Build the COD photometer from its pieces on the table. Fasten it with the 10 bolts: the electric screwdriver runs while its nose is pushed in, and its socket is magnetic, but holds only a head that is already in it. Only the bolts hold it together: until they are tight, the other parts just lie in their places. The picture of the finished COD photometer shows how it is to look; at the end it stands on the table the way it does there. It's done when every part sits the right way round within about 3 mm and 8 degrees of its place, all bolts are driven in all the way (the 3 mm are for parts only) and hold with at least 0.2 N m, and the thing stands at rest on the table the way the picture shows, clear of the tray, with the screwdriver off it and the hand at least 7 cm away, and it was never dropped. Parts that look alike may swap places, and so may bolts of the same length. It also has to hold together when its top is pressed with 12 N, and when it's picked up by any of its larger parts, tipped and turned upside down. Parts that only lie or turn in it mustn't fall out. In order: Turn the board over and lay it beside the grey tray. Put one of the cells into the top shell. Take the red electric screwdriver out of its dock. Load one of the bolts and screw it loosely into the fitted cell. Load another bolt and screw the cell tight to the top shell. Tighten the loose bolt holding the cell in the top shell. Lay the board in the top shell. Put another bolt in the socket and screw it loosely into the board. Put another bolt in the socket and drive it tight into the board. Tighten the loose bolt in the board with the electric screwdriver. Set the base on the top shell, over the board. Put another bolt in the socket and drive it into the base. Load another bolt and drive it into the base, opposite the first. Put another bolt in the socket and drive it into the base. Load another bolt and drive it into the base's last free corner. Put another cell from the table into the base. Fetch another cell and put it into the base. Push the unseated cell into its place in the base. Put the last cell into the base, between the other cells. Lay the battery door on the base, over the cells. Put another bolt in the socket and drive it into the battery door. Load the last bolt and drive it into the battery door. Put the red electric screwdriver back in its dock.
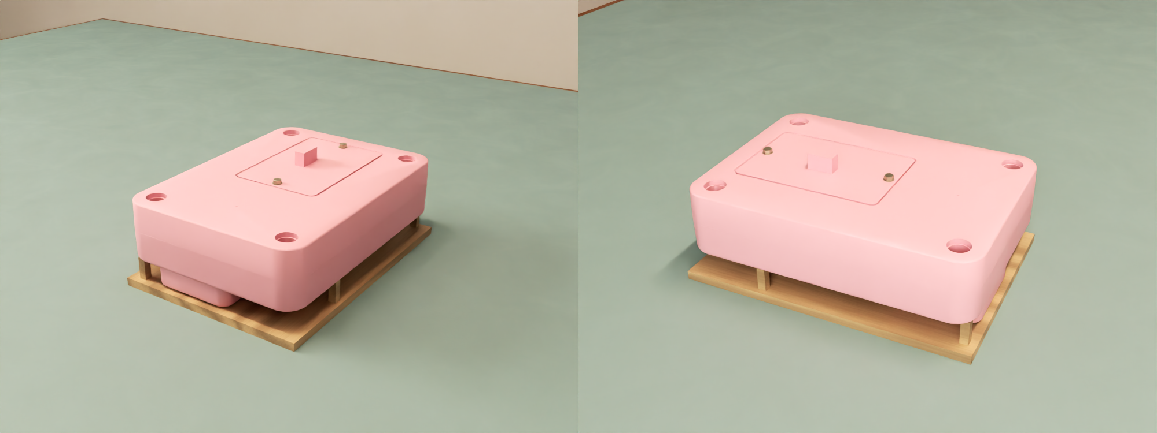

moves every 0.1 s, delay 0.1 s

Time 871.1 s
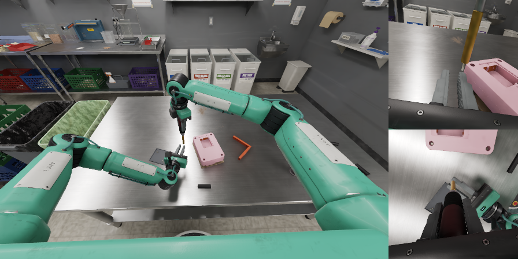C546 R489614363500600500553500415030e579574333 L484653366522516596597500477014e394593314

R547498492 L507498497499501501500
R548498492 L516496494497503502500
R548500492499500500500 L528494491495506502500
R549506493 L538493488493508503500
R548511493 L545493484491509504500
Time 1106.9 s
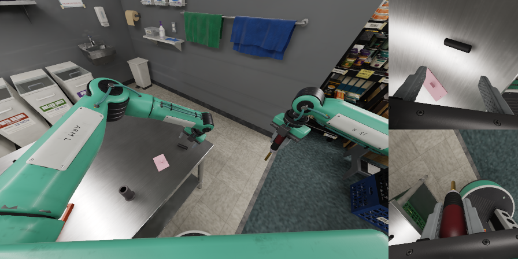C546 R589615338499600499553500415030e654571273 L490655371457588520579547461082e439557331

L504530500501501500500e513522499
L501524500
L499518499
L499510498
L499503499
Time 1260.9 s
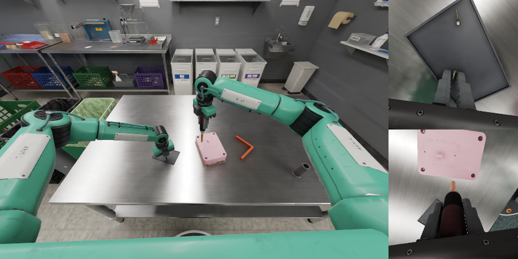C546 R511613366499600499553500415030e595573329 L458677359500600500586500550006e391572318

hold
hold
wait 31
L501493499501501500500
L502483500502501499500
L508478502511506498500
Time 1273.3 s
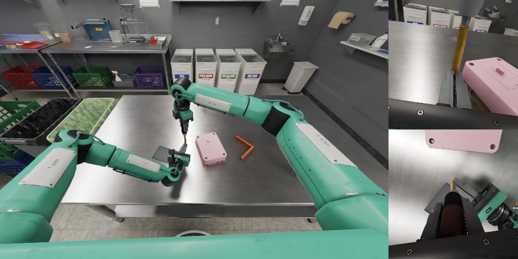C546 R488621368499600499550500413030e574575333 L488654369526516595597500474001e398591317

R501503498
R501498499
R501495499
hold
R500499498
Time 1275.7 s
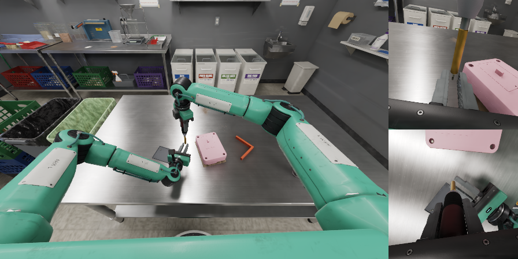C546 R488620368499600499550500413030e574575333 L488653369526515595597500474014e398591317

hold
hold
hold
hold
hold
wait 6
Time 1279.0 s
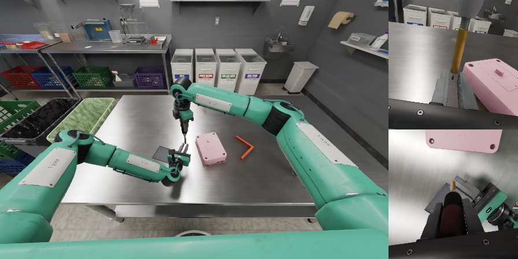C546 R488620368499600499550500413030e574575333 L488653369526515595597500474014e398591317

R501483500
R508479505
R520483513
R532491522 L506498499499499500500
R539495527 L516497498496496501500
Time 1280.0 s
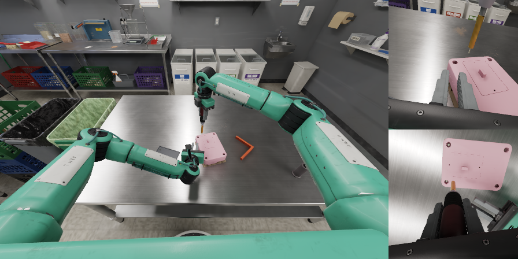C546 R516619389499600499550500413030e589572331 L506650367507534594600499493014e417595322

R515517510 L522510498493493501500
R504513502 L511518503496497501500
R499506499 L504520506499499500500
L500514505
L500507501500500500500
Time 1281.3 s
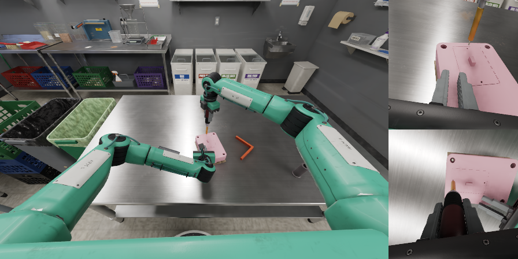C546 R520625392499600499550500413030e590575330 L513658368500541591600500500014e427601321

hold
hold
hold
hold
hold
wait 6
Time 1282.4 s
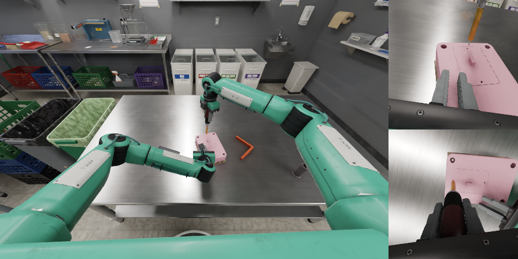C546 R520625392499600499550500413030e590575330 L513658368500541591600500500014e427601321

hold
hold
hold
hold
hold
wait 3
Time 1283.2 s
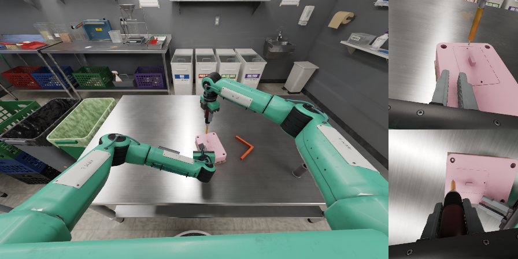C546 R520625392499600499550500413030e590575330 L513658368500541591600500500014e427601321

hold
hold
hold
hold
hold
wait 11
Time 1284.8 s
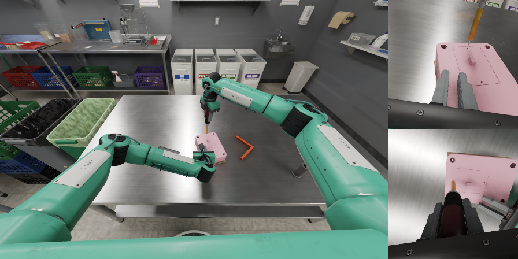C546 R520625392499600499550500413030e590575330 L513658368500541591600500500014e427601321

hold
hold
hold
hold
hold
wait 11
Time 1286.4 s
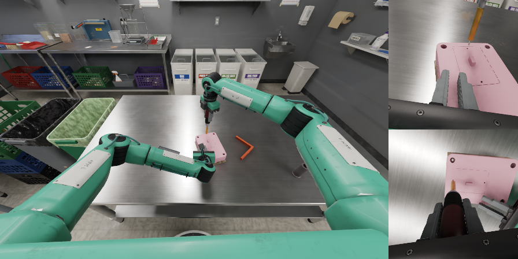C546 R520625392499600499550500413030e590575330 L513658368500541591600500500014e427601321

hold
hold
hold
hold
hold
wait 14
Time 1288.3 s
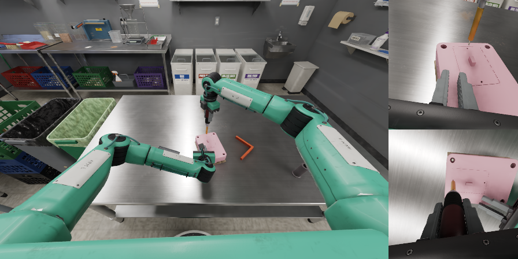C546 R520625392499600499550500413030e590575330 L513658368500541591600500500014e427601321

hold
hold
hold
hold
hold
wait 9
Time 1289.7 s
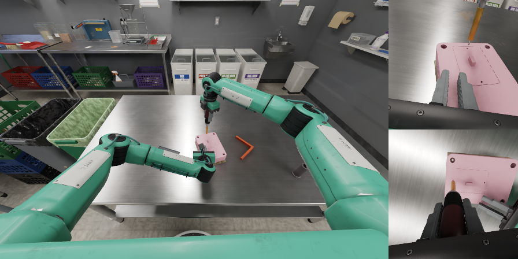C546 R520625392499600499550500413030e590575330 L513658368500541591600500500014e427601321

hold
hold
hold
hold
hold
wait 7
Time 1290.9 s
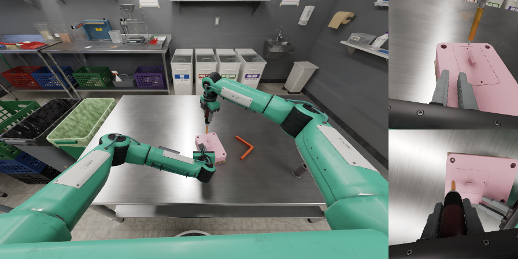C546 R520625392499600499550500413030e590575330 L513658368500541591600500500014e427601321

hold
hold
hold
hold
hold
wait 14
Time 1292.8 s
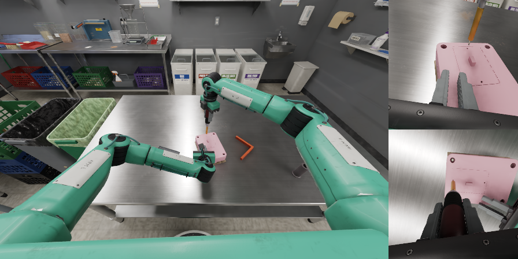C546 R520625392499600499550500413030e590575330 L513658368500541591600500500014e427601321

R500499499
R500502499
R499505498
R499504498
hold
hold
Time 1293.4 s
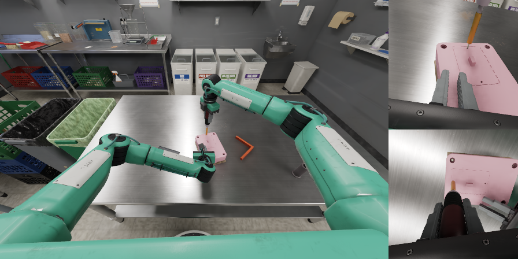C546 R520627392499600499550500413030e590576330 L513658368500541591600500500014e427601321

hold
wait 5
R499499499
R499500500
R499501500
R499501499
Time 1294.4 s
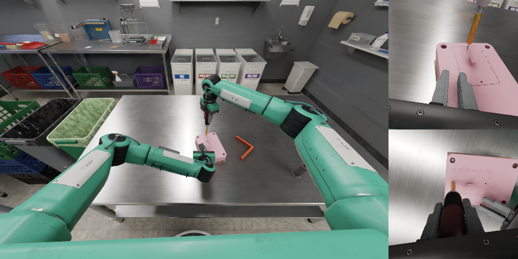C546 R520628392499600499550500413030e590576330 L513658368500541591600500500014e427601321

R499501499
R500502499
R500501499
R500501499
R499500499
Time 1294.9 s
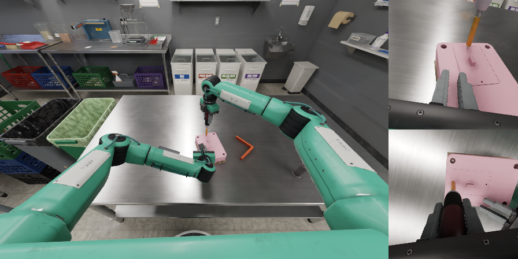C546 R520629392499600499550500413030e590577330 L513658368500541591600500500014e427601321

R499500499
hold
R499499500
hold
R498499499
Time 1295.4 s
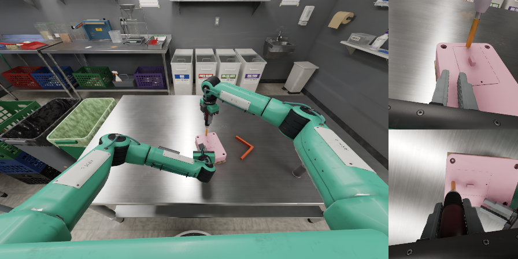C546 R520630392499600499550499413030e589577330 L513658368500541591600500500014e427601321

R499499497
hold
R501499497
R501499498
R502499499
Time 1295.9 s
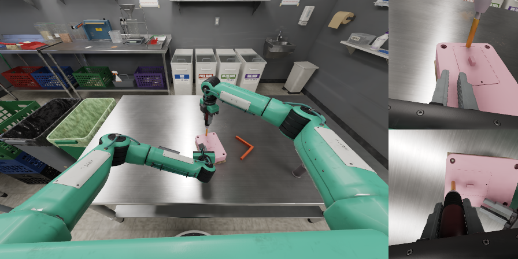C546 R520630392499600500550500413030e590577330 L513658368500541591600500500014e427601321

R502499500
R501499501
R500499501
R499499500
R498499500
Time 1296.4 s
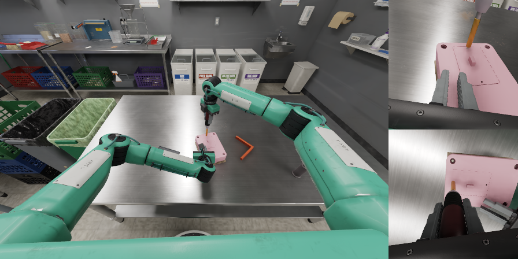C546 R520630392499600499550500413030e590577330 L513658368500541591600500500014e427601321

R499499499
R500499498
hold
hold
hold
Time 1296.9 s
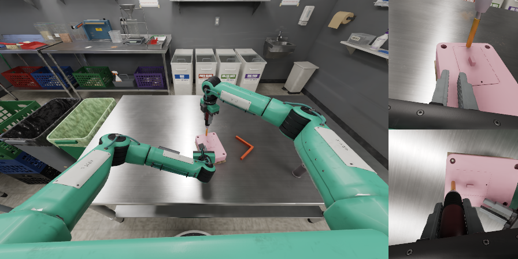C546 R520630392499600499550500413030e590577330 L513658368500541591600500500014e427601321

hold
hold
hold
R500500499
R500503499
R500505499
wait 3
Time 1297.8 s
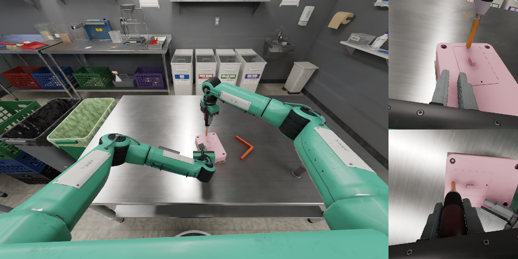C546 R520631392499600499550500413030e590577330 L513658369500541591600500500014e427601322

hold
hold
hold
hold
hold
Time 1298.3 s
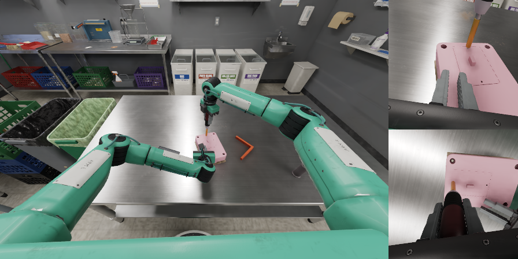C546 R520631392499600499550500413030e590577330 L513658368500541591600500500014e427601322

hold
hold
hold
hold
hold
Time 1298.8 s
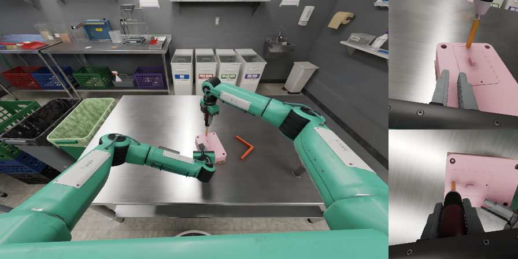C546 R520631392499600499550500413030e590578330 L513658368500541591600500500014e427601322

hold
hold
hold
hold
hold
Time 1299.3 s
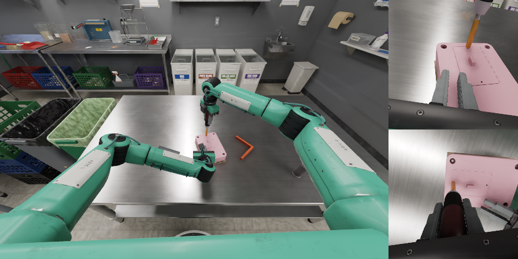C546 R520631392499600499550500413030e590578330 L513658368500541591600500500014e427601322

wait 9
R500503499
R500504499
hold
R500504499
R500505499
hold
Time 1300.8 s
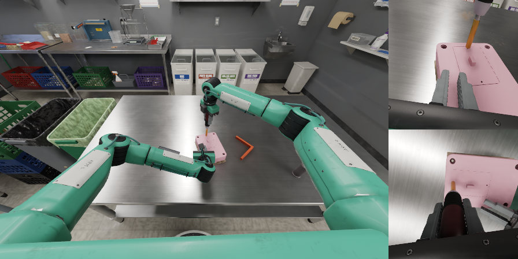C546 R520631392499600499550500413030e590578330 L513658369500541591600500500014e427601322

hold
R500504499
R500505499
hold
hold
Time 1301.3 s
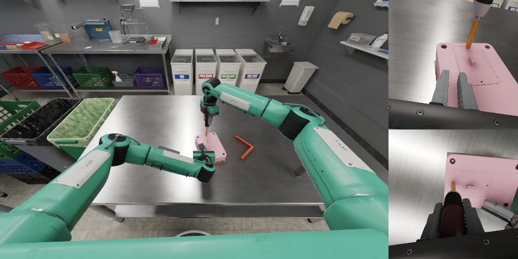C546 R520632392499600499550500413030e590578330 L513658369500541591600500500014e427601322

R500505499
hold
hold
R500505499
hold
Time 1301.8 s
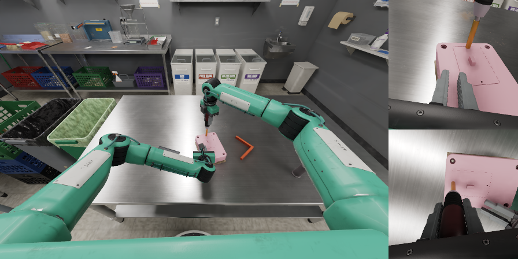C546 R520632392499600499550500413030e589578330 L513658369500541591600500500014e427601322

hold
R500505499
hold
hold
R500505499
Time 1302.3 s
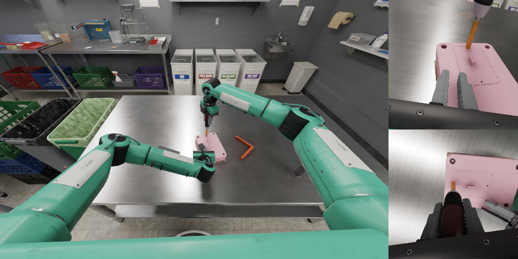C546 R520632392499600499550500413030e589578330 L513658369500541591600500500014e427601322

hold
hold
R500505498
hold
R500505499
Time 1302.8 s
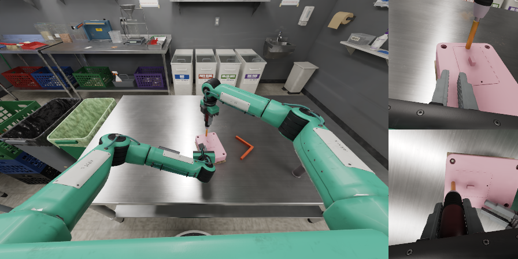C546 R520632392499600499550500413030e590578330 L513658369500541591600500500014e427601322

R500505499
hold
R500506499
hold
R500505499
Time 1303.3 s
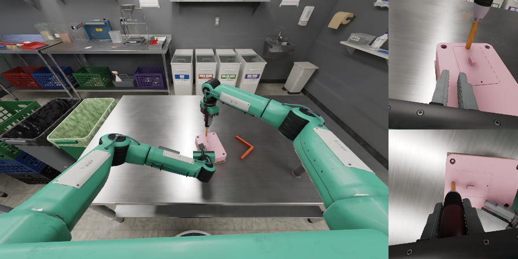C546 R520632392499600499550500413030e589578330 L513658369500541591600500500014e427601322

hold
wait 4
R500506499
hold
hold
hold
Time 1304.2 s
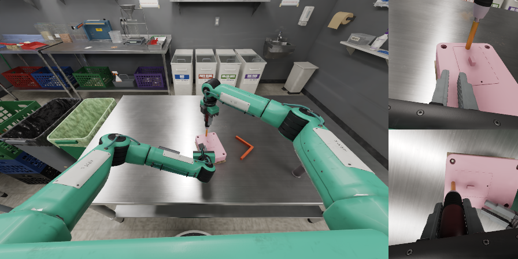C546 R520632393499600499550500413030e589578330 L513658369500541591600500500014e427601322

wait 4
R500505499 L500500500
R500504498 L500502500
R500503498 L500504500
L499503499
R500502499 L499502499e501498501
R500500499
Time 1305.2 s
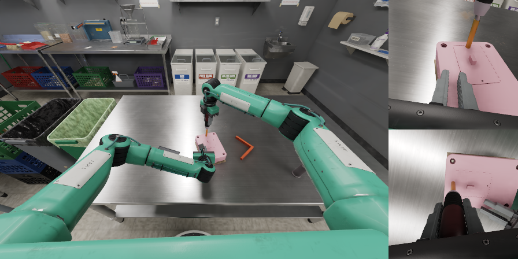C546 R520632392499600500550500413030e590578330 L513659369500540592600500500014e427601322

R500499500
R500497499
R499494499
R499490499
R500486500
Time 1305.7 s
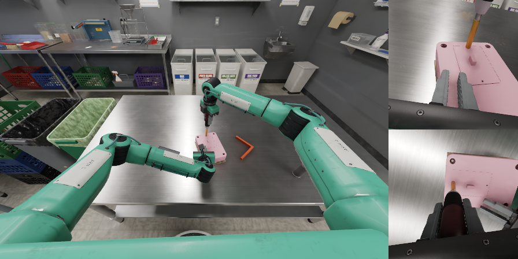C546 R520630392499600499550500413030e590577330 L513659369500540592600500500014e427601321

hold
R499496499
hold
hold
hold
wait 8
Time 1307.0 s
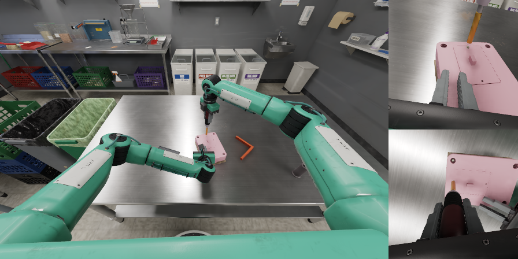C546 R520628392499600499550500413030e590576330 L513659369500540592600500500014e427601322

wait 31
R500493499 L499497497
R501482499 L499487493
R501474499500501500500 L497476490499499499500
R500471498 L493471488498498499500
R499477498 L483478492495496498503
R499488499 L469493501491493495500
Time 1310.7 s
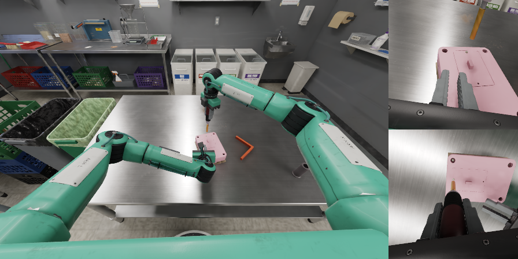C546 R520618392499600499549500413030e590571331 L511650364499543590600499501014e422596322

L460505507489490494496
L458510508488488494500
L459510508488488494497e470498492
L459510508488487494500
L459509507488487494500
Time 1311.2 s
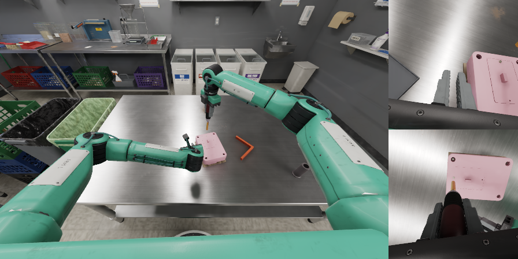C546 R520617392499600499549500413030e590571331 L490654368488561579597491521011e406596318

L459511505488487495500
L459510506489486496500
L459510506489486496503
L459509506489486496500
L459508506489485497497
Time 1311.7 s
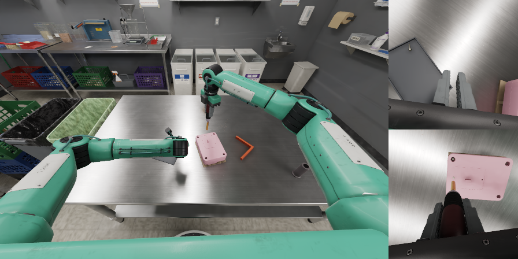C546 R520617392499600499549500413030e590571331 L469659372477577560588490547014e394596313

L459507506489485497500
L458508507489485498500
L461510507490486498500e491497496
L466513506492487499500
L476515504494490499500
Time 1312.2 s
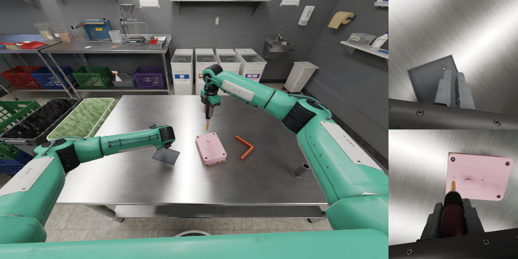C546 R520617392499600499549500413030e590571331 L448665376468588536572497569008e387595309

L489518502497495500500
L497515500
hold
hold
hold
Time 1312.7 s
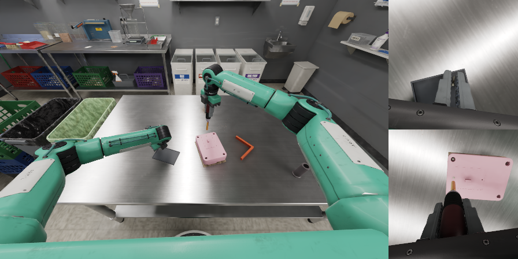C546 R520617392499600499549500413030e590571331 L443671377466589530567500574008e388597309

hold
L501499500
hold
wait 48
L500500499
L500503499
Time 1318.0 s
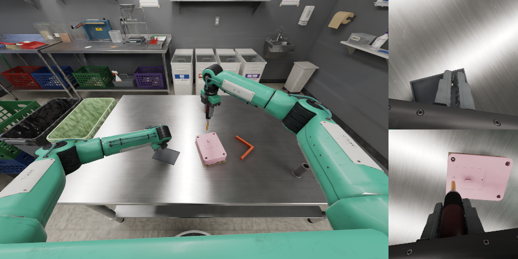C546 R520617392499600499549500413030e590571331 L443671377466589531567500574008e388597309

L500508500
L500510500
L500510500500499500500
hold
L500501499500500500492
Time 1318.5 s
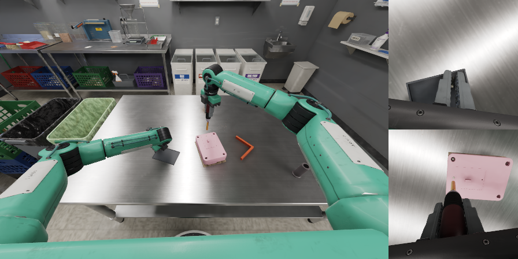C546 R520617392499600499549500413030e590571331 L443676377466589530567500575008e390600309

hold
hold
hold
L500499499500501500500
L501499500500507500500
